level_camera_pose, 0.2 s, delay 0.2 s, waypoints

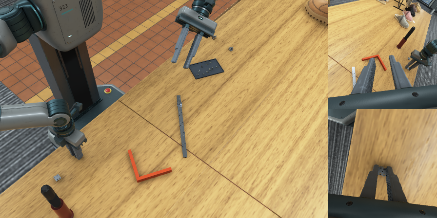R -326 1001 557, 0 100 0, 84 0 -54, 19. L 59 676 716, -36 53 -77, -88 -47 9, 34. Base. Camera 1020, 0 79 61, 100 0 0
R418750389500600500584500446019 L515669429464553423412453509034 B500500500

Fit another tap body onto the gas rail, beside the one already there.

R419745390500600500584500446000 L515669429464553423412453508034
